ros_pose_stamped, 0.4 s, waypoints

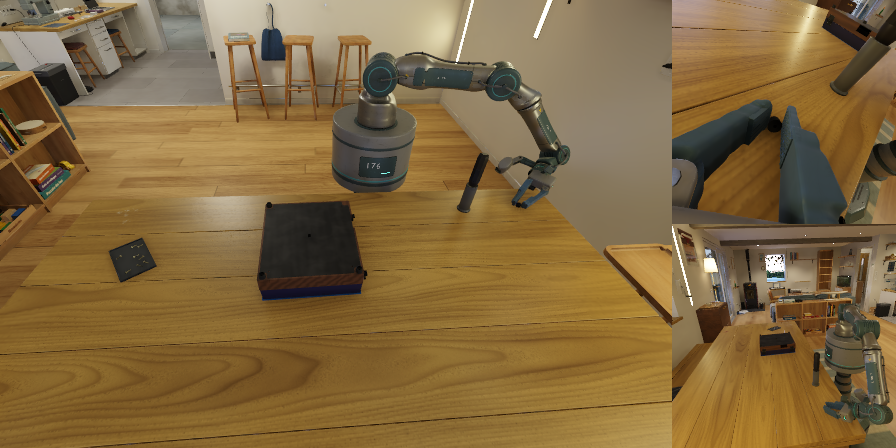R 349 499 784, 55 -70 -46, -77 -64 6, 17. Base. Camera 1202 -250 1467, -74 7 -67, 7 100 2
pose: {position: {x: 0.3486, y: 0.4987, z: 0.7836}, orientation: {x: 0.779, y: -0.348, z: 0.462, w: 0.243}}
gripper: {position: 0.0168}
base: {forward: 0.0000, left: 0.0000, turn_left: 0.000}

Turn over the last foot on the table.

pose: {position: {x: 0.3483, y: 0.4986, z: 0.7819}, orientation: {x: 0.768, y: -0.346, z: 0.479, w: 0.248}}
gripper: {position: 0.0320}
base: {forward: 0.0000, left: 0.0001, turn_left: 0.000}
